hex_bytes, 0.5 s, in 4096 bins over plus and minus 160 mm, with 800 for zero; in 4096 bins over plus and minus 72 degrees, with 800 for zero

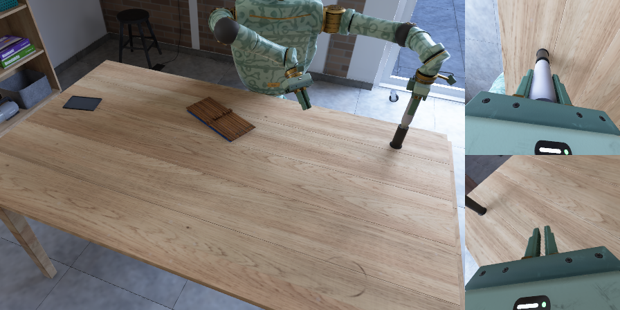R 295 805 1149, 35 64 -68, -89 0 -46, 10. L 670 766 1082, 0 100 0, -42 0 -91, 36. Base. Camera 948, 0 68 73, 100 -1 0

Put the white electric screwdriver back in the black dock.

800800800800800800E9280C803811800800800C36800800800
